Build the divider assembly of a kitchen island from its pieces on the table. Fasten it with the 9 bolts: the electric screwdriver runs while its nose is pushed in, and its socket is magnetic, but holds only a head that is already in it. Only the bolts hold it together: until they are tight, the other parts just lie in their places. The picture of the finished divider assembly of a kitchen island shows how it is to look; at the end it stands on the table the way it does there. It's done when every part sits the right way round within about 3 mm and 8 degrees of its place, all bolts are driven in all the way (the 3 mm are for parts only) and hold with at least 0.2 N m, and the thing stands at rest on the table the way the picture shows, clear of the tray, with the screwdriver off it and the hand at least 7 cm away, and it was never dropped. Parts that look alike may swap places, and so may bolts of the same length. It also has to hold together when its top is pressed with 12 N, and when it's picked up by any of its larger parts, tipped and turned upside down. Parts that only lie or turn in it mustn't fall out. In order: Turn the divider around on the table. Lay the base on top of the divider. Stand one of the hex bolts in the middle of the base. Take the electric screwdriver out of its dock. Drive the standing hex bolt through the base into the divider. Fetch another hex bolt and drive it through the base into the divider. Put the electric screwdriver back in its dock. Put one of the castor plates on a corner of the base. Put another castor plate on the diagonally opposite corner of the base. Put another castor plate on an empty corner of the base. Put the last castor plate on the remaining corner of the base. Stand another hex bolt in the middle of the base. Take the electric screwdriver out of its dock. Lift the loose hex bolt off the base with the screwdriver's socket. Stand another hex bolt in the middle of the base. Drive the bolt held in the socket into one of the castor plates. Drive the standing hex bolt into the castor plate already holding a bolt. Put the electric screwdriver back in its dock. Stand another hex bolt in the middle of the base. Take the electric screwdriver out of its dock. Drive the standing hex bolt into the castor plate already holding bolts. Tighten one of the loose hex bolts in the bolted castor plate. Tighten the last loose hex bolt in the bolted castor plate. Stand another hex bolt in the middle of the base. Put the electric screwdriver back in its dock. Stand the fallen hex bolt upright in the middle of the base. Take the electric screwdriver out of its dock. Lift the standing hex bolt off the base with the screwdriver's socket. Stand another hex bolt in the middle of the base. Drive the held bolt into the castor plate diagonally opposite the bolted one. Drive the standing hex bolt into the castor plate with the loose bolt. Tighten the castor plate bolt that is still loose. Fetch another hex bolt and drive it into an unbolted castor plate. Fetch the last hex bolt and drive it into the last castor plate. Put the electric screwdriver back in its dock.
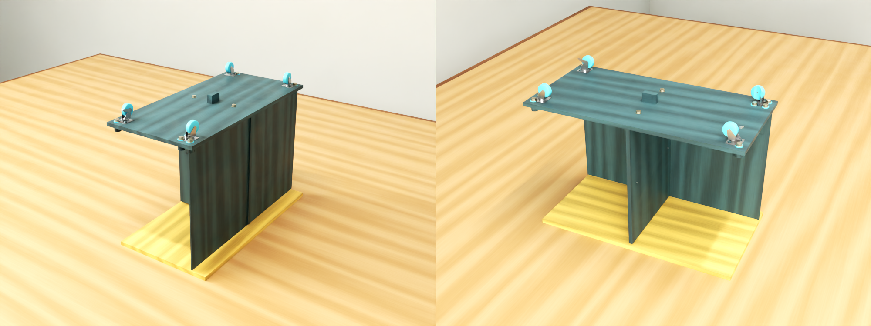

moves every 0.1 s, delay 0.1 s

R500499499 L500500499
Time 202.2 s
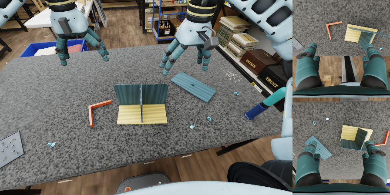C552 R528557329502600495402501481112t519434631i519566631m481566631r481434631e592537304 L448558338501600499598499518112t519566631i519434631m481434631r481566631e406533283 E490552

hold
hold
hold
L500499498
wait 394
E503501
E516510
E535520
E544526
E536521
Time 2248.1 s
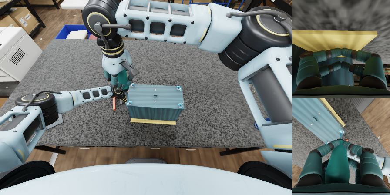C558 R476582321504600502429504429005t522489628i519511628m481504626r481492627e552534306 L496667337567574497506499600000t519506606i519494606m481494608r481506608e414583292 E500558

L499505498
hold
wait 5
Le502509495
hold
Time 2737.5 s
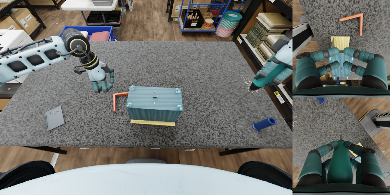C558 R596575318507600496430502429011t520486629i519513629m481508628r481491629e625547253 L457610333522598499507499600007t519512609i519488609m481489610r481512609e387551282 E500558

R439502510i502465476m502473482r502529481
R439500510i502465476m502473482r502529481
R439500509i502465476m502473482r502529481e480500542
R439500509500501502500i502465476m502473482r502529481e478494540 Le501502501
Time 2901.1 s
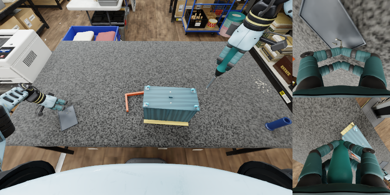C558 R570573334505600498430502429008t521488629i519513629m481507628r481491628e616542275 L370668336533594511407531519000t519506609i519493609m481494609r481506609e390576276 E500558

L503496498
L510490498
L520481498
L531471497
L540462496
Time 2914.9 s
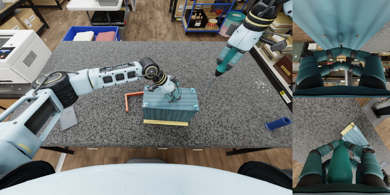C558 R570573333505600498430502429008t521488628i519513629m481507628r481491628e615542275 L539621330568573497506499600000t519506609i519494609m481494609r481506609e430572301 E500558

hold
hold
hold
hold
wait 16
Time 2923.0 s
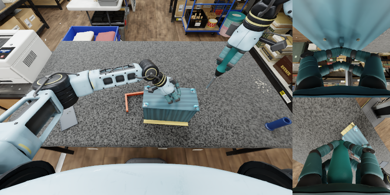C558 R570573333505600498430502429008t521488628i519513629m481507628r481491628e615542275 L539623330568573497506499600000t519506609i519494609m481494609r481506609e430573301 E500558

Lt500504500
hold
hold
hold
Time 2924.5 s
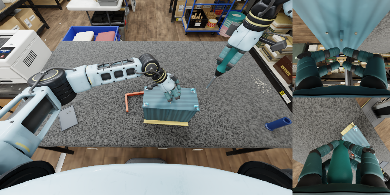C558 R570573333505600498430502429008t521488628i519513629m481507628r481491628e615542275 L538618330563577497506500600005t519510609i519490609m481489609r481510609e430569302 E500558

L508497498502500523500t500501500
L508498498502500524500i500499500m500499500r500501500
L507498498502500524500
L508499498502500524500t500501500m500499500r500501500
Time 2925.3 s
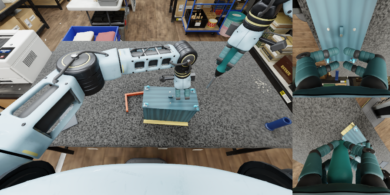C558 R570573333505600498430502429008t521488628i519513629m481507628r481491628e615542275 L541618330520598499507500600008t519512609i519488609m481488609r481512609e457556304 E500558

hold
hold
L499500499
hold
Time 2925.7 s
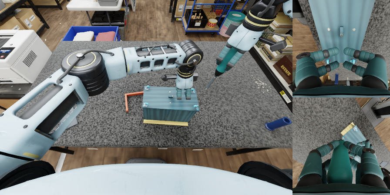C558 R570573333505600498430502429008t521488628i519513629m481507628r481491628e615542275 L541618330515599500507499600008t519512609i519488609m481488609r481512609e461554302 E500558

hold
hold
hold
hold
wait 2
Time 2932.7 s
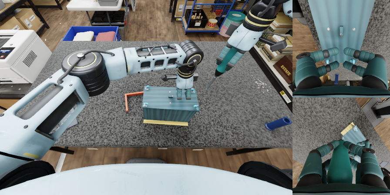C558 R570573333505600498430502429008t521488628i519513629m481507628r481491628e615542275 L541618330515599500507499600008t519512609i519488609m481488609r481512609e461554302 E500558

hold
hold
hold
hold
hold
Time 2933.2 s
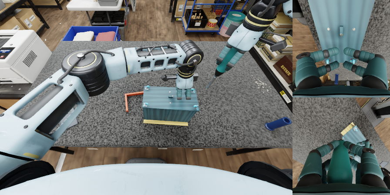C558 R570573333505600498430502429008t521488628i519513629m481507628r481491628e615542275 L541618330515599500507499600008t519512609i519488609m481488609r481512609e461554302 E500558

hold
hold
hold
hold
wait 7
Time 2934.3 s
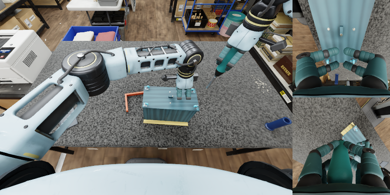C558 R570573333505600498430502429008t521488628i519513629m481507628r481491628e615542275 L541618330515599500507499600008t519512609i519488609m481488609r481512609e461554302 E500558

hold
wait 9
R498498498 L498499498
R490498499 L489498500500500497500t500499500m500501500
R478498499 L476497502500500493500i500501500r500499500
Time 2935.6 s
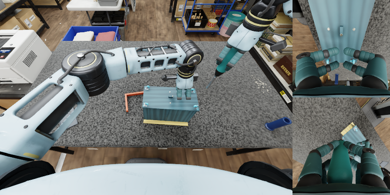C558 R570573333505600498430502429008t521488628i519513629m481507628r481491628e615542275 L541618330515599500507499600008t519512609i519488609m481488609r481512609e461554302 E500558

R461498500 L458496505499500488500t500498499i500503498m500503498r500497498
R446498500 L442496508498500483500t500497498i500505497m500504497r500495497
R439502500 L432495509498500480500t500497497i500506496m500506496r500494496
R439506499 L427494509498500478500t500498499i500504498m500504498r500496498
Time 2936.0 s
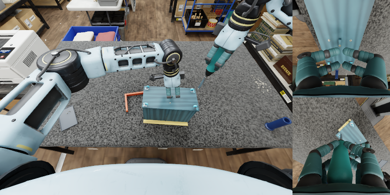C558 R558573334505600498430502429008t521488628i519513629m481507628r481491628e611542280 L529617332528596499507499600002t519510608i519491608m481491607r481509607e445556306 E500558

R449511499500501500500 L428496508498500478500t500498500i500503499m500503499r500497499
R461513498 L430500507498500478500
R476510498 L435507507498500478500t500498499i500502499m500503499r500498499
R487506498500500500500 L441513507498500478500t500498499i500503499r500497499
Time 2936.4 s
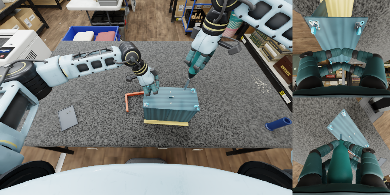C558 R543577334505600498429502429008t521488628i519513629m481507628r481491628e604542289 L509616335551586498506499600000t519508607i519494606m481493606r481507606e416561301 E500558

L448522507498500482500t500498499m500503499
L456531506499499487500i500503499m500503499
L464541504r500497499
L472548502t500498499r500496498
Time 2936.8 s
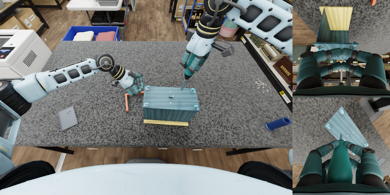C558 R541578334505600498429502429008t521488628i519513629m481507628r481491628e602542290 L494623337566575496506499600000t519507607i519495607m481494607r481506607e400569289 E500558

L479556502i500503498m500504498e502519493
L485562502t500497499
L490566502
L494566501
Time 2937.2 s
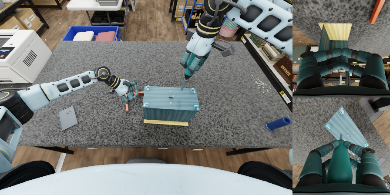C558 R541578334505600498429502429008t521488628i519513629m481507628r481491628e602542290 L487640338568574496506500600000t519507607i519495607m481494607r481506607e399575286 E500558

L503558499i500504498r500496498
L513548498
L526536497
L537527496
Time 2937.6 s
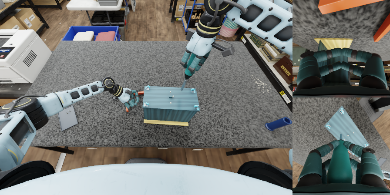C558 R541578334505600498429503429008t521488628i519513629m481507628r481491628e602542290 L488658339568574496506500600000t519507608i519495607m481494607r481506608e405583285 E500558

L545520496
L549515496
L548513496
L544513495
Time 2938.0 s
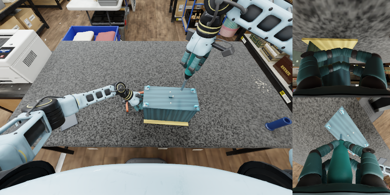C558 R541578334505600498429502429008t521488628i519513629m481507628r481491628e602542290 L502666338567574496506500600000t519507608i519495607m481494608r481506608e416588288 E500558

L536511495
L529508495
L519505496
hold
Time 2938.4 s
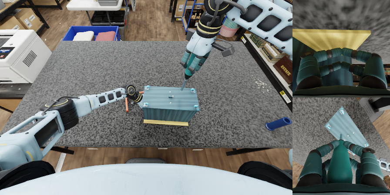C558 R541578334505600498429502429008t521488628i519513629m481507628r481491628e601542290 L513669337567574496506500600000t519507608i519495607m481494608r481506608e426591290 E500558

hold
hold
hold
hold
hold
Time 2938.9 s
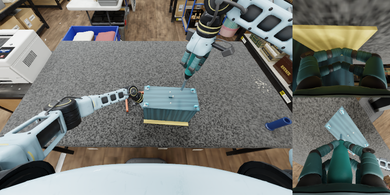C558 R541578334505600498429502429008t521488628i519513629m481507628r481491628e601542290 L515670336567574497505500600000t519507608i519495607m481494608r481506608e428591290 E500558

hold
hold
hold
hold
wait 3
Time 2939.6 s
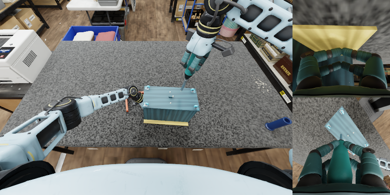C558 R541578334505600498429502429008t521488628i519513629m481507628r481491628e601542290 L515670336567574497505500600000t519507608i519495607m481494608r481506608e428591290 E500558

hold
hold
hold
hold
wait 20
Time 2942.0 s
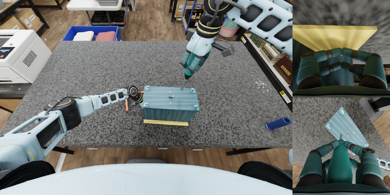C558 R541578334505600498429502429008t521488628i519513629m481507628r481491628e601542290 L515670336567574497505500600000t519507608i519495607m481494608r481506608e428591290 E500558

hold
hold
hold
hold
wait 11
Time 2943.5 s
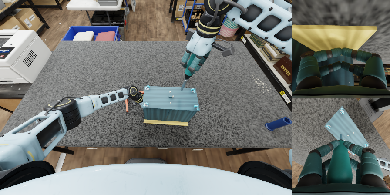C558 R541578334505600498429502429008t521488628i519513629m481507628r481491628e601542290 L515670336567574497505500600000t519507608i519495607m481494608r481506608e428591290 E500558

hold
hold
hold
hold
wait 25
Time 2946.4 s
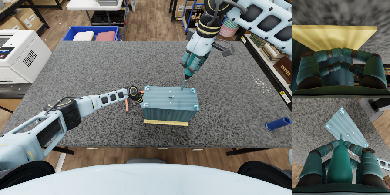C558 R541578334505600498429502429008t521488628i519513629m481507628r481491628e601542290 L515670336567574497505500600000t519507608i519495607m481494608r481506608e428591290 E500558

hold
hold
hold
hold
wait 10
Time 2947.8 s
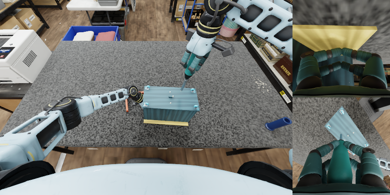C558 R541578334505600498429502429008t521488628i519513629m481507628r481491628e601542290 L515670336567574497505500600000t519507608i519495607m481494608r481506608e428591290 E500558

hold
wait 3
R503497500
R511496503
R522495507
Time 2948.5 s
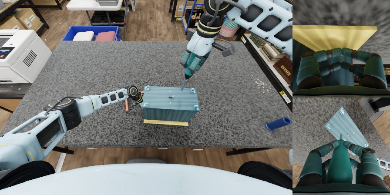C558 R541578334505600498429502429008t521488628i519513629m481507628r481491628e602542290 L515670336567574497505500600000t519507608i519495607m481494608r481506608e428591290 E500558

R533495511
R540496514
R542498515
R538500514
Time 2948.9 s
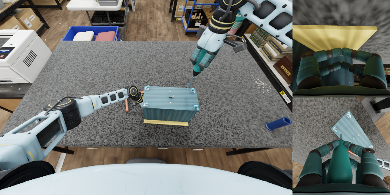C558 R551577338505600498429502429008t521488628i519513629m481507628r481491628e605543287 L515670336567574497505500600000t519507608i519495607m481494608r481506608e428591290 E500558

R530501511
R520501507
R510500504500500499500
R504499501
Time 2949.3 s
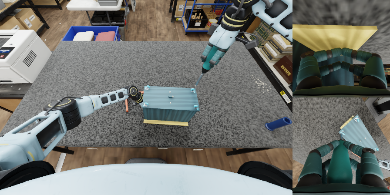C558 R561578342505600498429502429008t521488628i519513629m481507628r481491628e608543284 L515670336567574497505500600000t519507608i519495607m481494608r481506608e428591290 E500558

hold
hold
hold
hold
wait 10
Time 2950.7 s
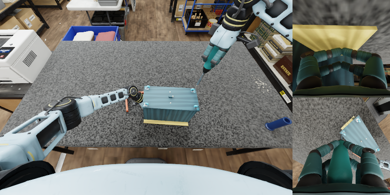C558 R562578342505600498429502429008t521488628i519513629m481507628r481491628e608543284 L515670336567574497505500600000t519507608i519495607m481494608r481506608e428591290 E500558

hold
hold
hold
hold
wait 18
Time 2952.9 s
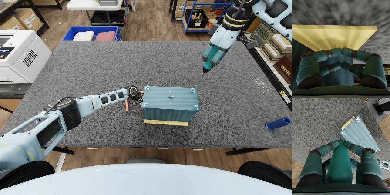C558 R562578342505600498429502429008t521488628i519513629m481507628r481491628e608543284 L515670336567574497505500600000t519507608i519495607m481494608r481506608e428591290 E500558

hold
hold
hold
hold
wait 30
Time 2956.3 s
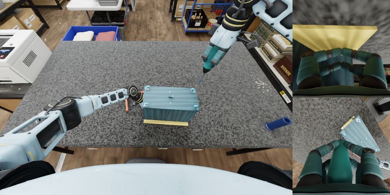C558 R562578342505600498429502429008t521489628i519513629m481507628r481491628e608543284 L515670336567574497505500600000t519507608i519495607m481494608r481506608e428591290 E500558

R498500498
R497504496500500501500
R497509496
R497511496
R497512496
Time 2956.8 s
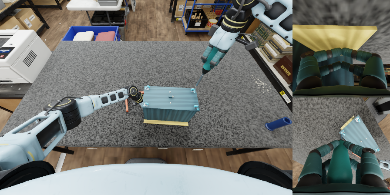C558 R561579342505600498429502429008t521489628i519513629m481507628r481491628e608544284 L515670336567574497505500600000t519507608i519495607m481494608r481506608e428591290 E500558

R497510497
R497508498
hold
hold
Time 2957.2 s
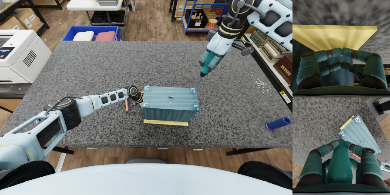C558 R561584342504600498429501429008t521489628i519513629m481507628r481491628e609546283 L515670336567574497505500600000t519507608i519495607m481494608r481506608e428591290 E500558

hold
hold
hold
hold
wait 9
